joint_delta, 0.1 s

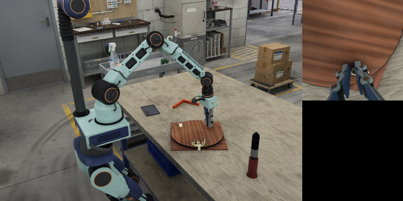R joints -13 53 -32 90 40 43 143, 595 -82 801, 9 0 -100, -1 100 0, 12. Torso joints 331. Base. Camera -314 -1274 1635, 38 83 -41, 90 -44 -6

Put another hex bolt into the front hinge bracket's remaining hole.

R500500500500500500500501 B500500500
